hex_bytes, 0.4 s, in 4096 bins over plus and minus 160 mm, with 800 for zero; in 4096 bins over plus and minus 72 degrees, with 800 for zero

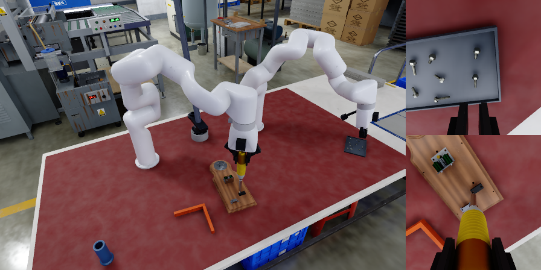R 111 624 677, 0 100 -1, 96 0 -28, 34. L 792 792 1011, 17 97 -14, 63 0 77, 10. Camera 858, -3 60 80, 100 6 0

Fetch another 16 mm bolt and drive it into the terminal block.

800800800800800800C4780B81785F7F58027E8E33
